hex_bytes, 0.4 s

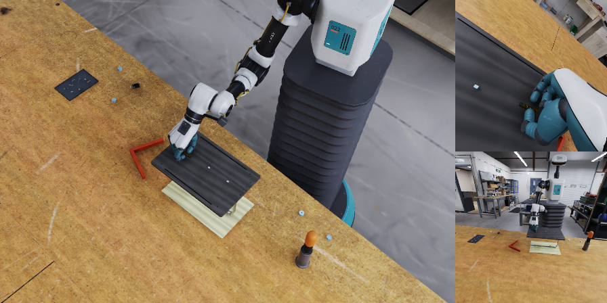R -65 1531 1066, 2 100 -5, -67 -2 -74, 5, tips 17 32 107, 18 61 108, 7 44 70, -10 40 64, -22 39 57. Base. Camera 1703, 4 81 58, 100 -5 0

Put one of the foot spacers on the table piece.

809801788800800800F178008008008008008007FA7F38268017FC8177FF80280C800800800
